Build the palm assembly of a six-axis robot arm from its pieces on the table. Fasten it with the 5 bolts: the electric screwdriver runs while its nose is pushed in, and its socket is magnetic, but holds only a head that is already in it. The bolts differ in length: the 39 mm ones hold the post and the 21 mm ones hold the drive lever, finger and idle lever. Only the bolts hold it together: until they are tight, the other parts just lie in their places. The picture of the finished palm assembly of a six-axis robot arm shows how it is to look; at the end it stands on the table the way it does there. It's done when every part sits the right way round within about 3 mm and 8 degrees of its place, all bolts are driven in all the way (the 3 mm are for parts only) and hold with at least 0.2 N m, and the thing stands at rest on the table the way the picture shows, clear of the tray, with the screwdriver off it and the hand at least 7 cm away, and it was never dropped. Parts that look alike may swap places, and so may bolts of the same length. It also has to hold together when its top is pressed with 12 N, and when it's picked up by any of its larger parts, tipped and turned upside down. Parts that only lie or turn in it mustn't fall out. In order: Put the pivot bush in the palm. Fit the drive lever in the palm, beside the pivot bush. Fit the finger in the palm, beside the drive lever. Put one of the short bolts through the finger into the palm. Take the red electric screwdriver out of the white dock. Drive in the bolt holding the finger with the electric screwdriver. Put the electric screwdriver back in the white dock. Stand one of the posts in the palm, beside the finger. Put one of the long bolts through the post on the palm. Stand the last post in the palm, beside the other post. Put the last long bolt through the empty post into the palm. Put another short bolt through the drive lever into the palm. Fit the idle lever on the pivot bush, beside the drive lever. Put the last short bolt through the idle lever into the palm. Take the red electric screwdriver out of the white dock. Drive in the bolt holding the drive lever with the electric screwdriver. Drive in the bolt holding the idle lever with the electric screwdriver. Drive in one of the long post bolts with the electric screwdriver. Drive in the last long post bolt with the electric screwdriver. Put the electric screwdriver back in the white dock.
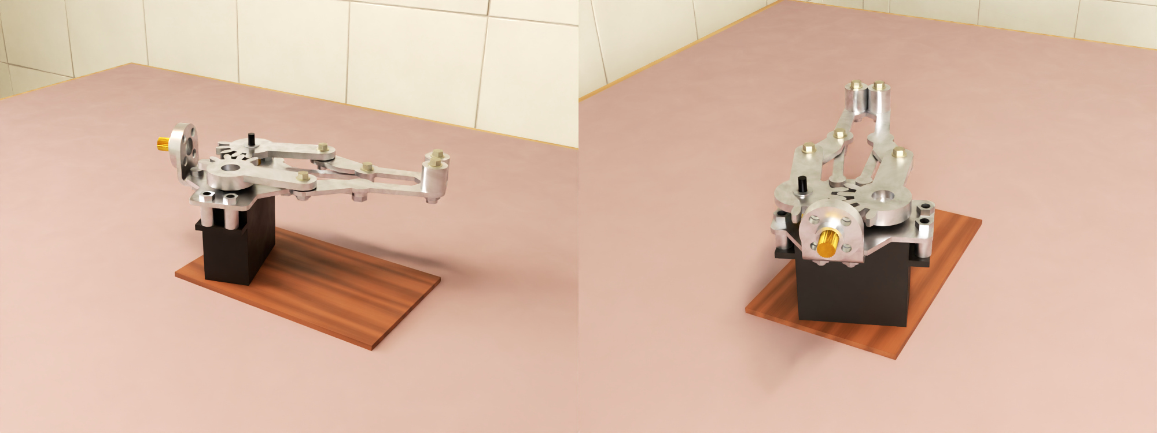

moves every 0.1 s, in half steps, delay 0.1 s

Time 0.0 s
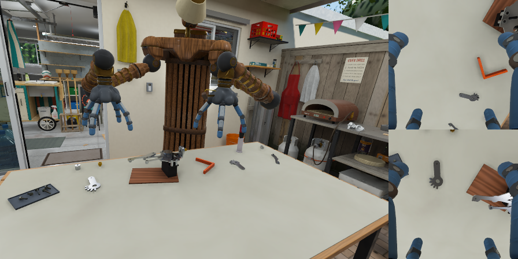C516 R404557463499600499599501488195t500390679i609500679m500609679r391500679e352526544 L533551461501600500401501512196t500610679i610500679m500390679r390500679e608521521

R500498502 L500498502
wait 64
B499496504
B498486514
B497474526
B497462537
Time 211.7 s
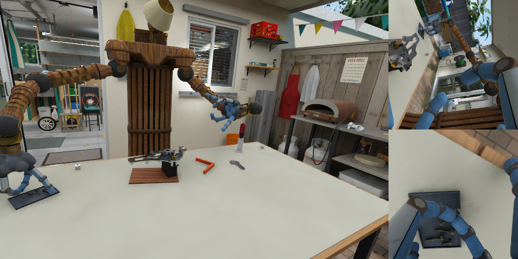C516 R328623423501600500487501599000t500492663i617500676m500509663r380500676e293520516 L528542515404507472509415449040t500530663i646500658m500471663r356500659e573561635

Rr502500501
Ri499500500
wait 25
Rm501485487
hold
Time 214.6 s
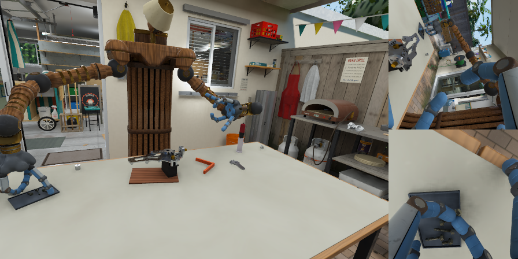C516 R328623423501600500487500599000t500492663i616500677m500509663r384500677e293520516 L528542515404507472509415449040t500530663i646500658m500471663r356500659e573561635

hold
Rt500508493
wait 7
R500494502
R503480503
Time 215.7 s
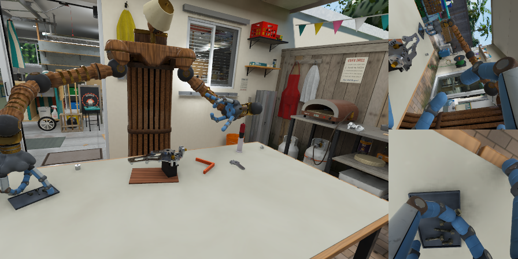C516 R328623423501600500487500599000t500492663i616500677m500509663r384500677e293520516 L528542515404507472509415449040t500530663i646500658m500471663r356500659e573561635

R509464504500502498500e497478495
R525454508505512495500
R545452515510524491500
R565460521514534488500t500508494
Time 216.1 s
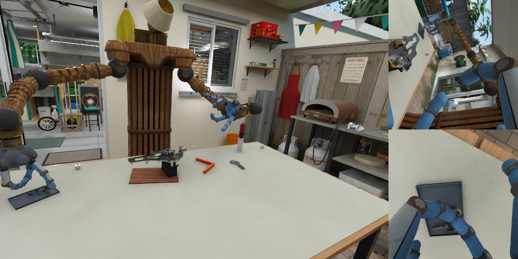C516 R333615424503600502494499600000t500492663i616500677m500509663r384500677e292516515 L528542515404507472509415449040t500530663i646500658m500471663r356500659e574561635

R576470524517540487500e522504480
R579478525521540486500
R574480525524542488500
R572482523524542488500e530512478
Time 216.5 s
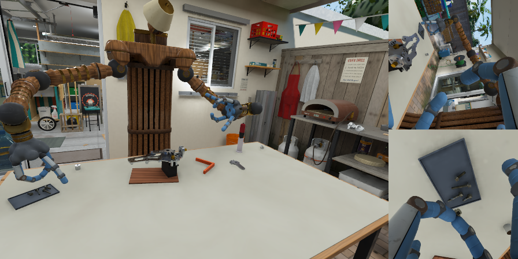C516 R349609429515598512523484596000t500492663i616500677m500509663r384500677e295516513 L528542515404507472509415449040t500530663i646500658m500471663r356500659e574561635

R569484522524540490500
R563484521525540492500
R563484521527540491500e528514479
R561484520529538493500
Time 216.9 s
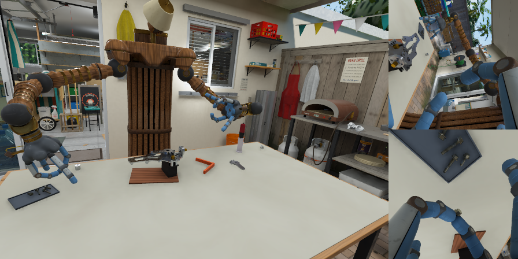C516 R365605434527593524550465579000t500492663i616500677m500509663r384500677e300519509 L528542515404507472509415449040t500530663i646500658m500471663r356500659e573561635

R561486520530536495500
R561486520530536497500
R558486518532536496500m501484487e532514480
R558486518532536498500
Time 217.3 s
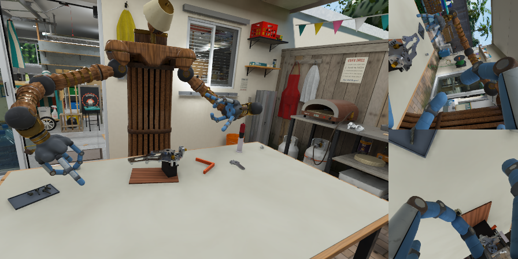C516 R379602439538586535568448552000t500492663i616500677m500509663r384500677e305522506 L528542515404507472509415449040t500530663i646500658m500471663r356500659e573561635

R556486519533534500500
R556486519535532499500
R556488519537532501500e537516482
R558486518537530501500
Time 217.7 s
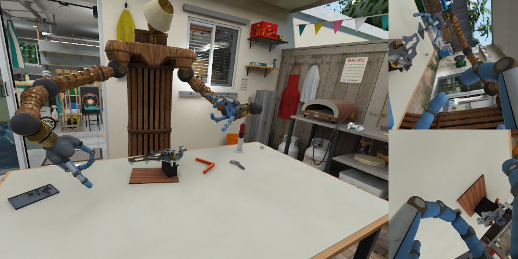C516 R392599443549575545578439517000t500492663i616500677m500509663r384500677e310526503 L528542515404507472509415449040t500530663i646500658m500471663r356500659e574561635

R557486521538528503500
R557486523538528505500e536516487
R559484520538526505500
R561484522540524504500
